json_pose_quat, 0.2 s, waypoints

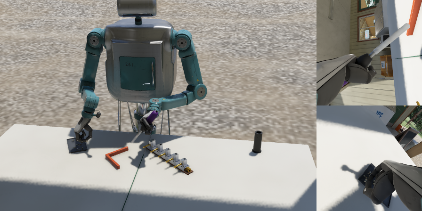R 371 -241 801, -6 25 -97, 51 -82 -25, 0, tips 18 40 106, 19 54 107, 7 45 63. L 459 137 926, 77 48 -42, -64 60 -48, 0, tips 35 -64 103, 20 -37 68, 5 -37 66. Base. Camera 2022 437 1841, -89 -15 -43, -16 99 -2
{"right": {"position": [0.371, -0.241, 0.801], "rotation": [0.130, -0.955, -0.266, -0.005], "gripper": 0.000, "thumb": [0.018, 0.040, 0.106], "index": [0.019, 0.054, 0.107], "middle": [0.007, 0.045, 0.063]}, "left": {"position": [0.459, 0.137, 0.926], "rotation": [0.538, -0.449, 0.713, 0.000], "gripper": 0.000, "thumb": [0.035, -0.064, 0.103], "index": [0.020, -0.037, 0.068], "middle": [0.005, -0.037, 0.066]}, "base": [0.000, 0.000, 0.000]}

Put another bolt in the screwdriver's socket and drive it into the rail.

{"right": {"position": [0.386, -0.204, 0.808], "rotation": [0.192, -0.912, -0.362, -0.023], "thumb": [0.018, 0.044, 0.104], "index": [0.020, 0.049, 0.105], "middle": [0.007, 0.044, 0.063]}, "left": {"position": [0.476, 0.115, 0.907], "rotation": [0.470, -0.514, 0.714, -0.070], "thumb": [0.034, -0.066, 0.102], "index": [0.022, -0.045, 0.058], "middle": [0.006, -0.047, 0.057]}}
